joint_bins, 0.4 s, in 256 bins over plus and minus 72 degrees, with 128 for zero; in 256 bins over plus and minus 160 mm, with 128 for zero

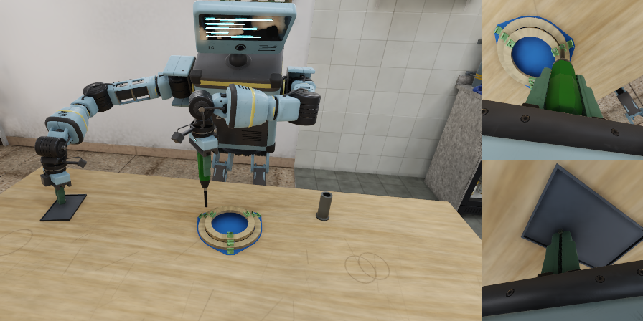R joints 95 74 -82 77 -97 69 -142, 495 -591 16, 8 -6 -99, 55 83 0, 2. L joints 124 2 -87 77 95 -95 22, 507 -51 203, -1 0 -100, -80 -60 1, 33. Torso joints 384. Base. Camera 1271 146 656, -88 -9 -47, -12 99 2

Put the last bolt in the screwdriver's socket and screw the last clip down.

129 128 128 129 128 129 128 0 129 128 129 128 128 127 128 1 128 128 128 128
